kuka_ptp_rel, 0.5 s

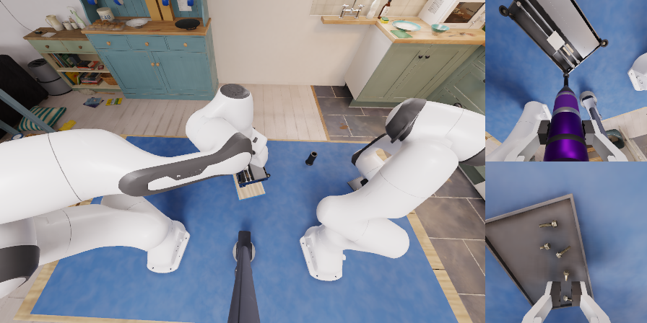R joints -27 22 -14 149 28 11 13, 348 -665 26, 0 1 -100, -99 -16 0, 12. L joints 33 -33 21 141 13 70 22, 262 30 383, 0 -1 -100, -42 -91 1, 37. Camera -89 3 901, 55 2 -83, 4 -100 0

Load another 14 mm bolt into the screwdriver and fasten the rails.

R: PTP_REL {A1 -1.14, A2 1.42, A3 1.48, A4 -0.41, A5 1.06, A6 -1.37, A7 -0.98}
L: PTP_REL {A1 0.00, A2 0.04, A3 0.10, A4 0.56, A5 0.09, A6 -0.61, A7 -0.06}
L: GRIP(0.0)
